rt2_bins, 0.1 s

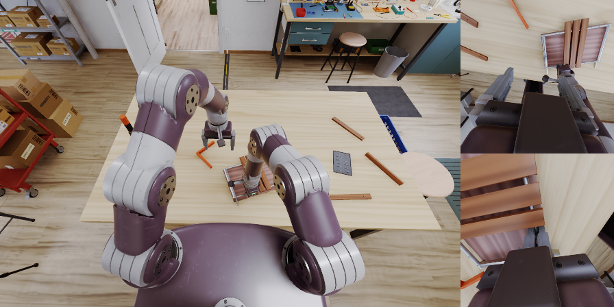R 393 -82 789, 0 0 -100, -95 -32 0, 9. L 476 56 1077, -1 1 -100, 0 -100 -1, 94. Base. Camera 15 0 1718, 55 1 -83, 2 -100 0

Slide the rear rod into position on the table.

0 128 128 128 128 128 127 255 128 128 128 128 128 128 0 128 128 128
